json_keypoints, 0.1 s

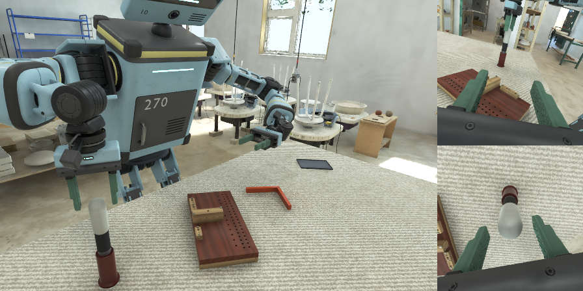R 400 -396 984, 0 0 -100, -40 -91 0, 59. L 384 139 969, 0 -100 -4, -100 0 0, 60. Base. Camera 907 -564 1303, -64 67 -37, 71 70 4
{"right": {"points": [399.8, -396.2, 1103.6, 416.2, -360.0, 983.6, 384.1, -432.7, 983.5]}, "left": {"points": [384.1, 258.7, 973.8, 344.5, 138.7, 969.6, 424.2, 138.9, 969.2]}, "base": [0.0, 0.0, 0.000]}

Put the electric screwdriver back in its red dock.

{"right": {"points": [400.6, -397.0, 1124.6, 416.8, -360.8, 1004.5, 384.7, -433.5, 1004.6]}, "left": {"points": [384.0, 258.6, 974.0, 344.4, 138.7, 969.7, 424.1, 138.8, 969.3]}}
